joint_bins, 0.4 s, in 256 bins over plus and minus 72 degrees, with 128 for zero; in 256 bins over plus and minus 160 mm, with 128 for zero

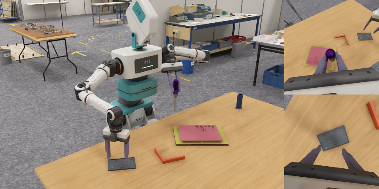R joints 71 63 -74 70 -98 86 -114, 499 -498 67, -1 0 -100, 87 50 -1, 90. L joints 95 20 -71 120 -108 96 -109, 435 -15 302, 51 -24 -83, -42 -91 0, 32. Torso joints 332. Base. Camera 1537 -1152 925, -72 57 -38, 63 78 -2

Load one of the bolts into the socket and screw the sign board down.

128 128 129 129 128 128 140 180 128 128 128 128 128 128 128 1 128 128 128 128
